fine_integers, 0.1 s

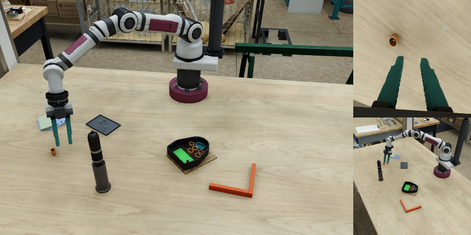R 450 -375 59, 25 3 -97, -48 87 -10, 29. Camera 1242 121 795, -79 -11 -60, -14 99 0
44993,-37481,5945,-7347,27883,-457,2874

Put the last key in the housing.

45527,-40900,5134,-7072,27621,-916,2874
